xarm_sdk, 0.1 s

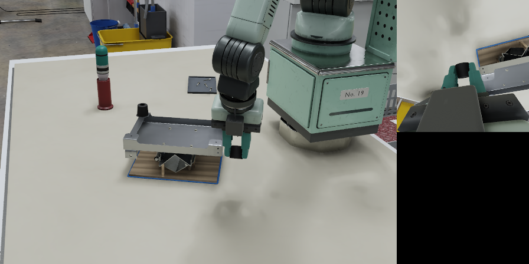R 321 206 114, -14 -23 -96, 87 -50 0, 25. Camera 674 1009 591, -28 -85 -45, -95 31 2
arm.set_servo_cartesian([321.0, 206.4, 114.0, -180.0, 15.7, 60.0])
arm.set_gripper_position(228)

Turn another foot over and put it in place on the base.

arm.set_servo_cartesian([329.3, 187.5, 122.2, -180.1, 25.1, 60.0])
arm.set_gripper_position(0)
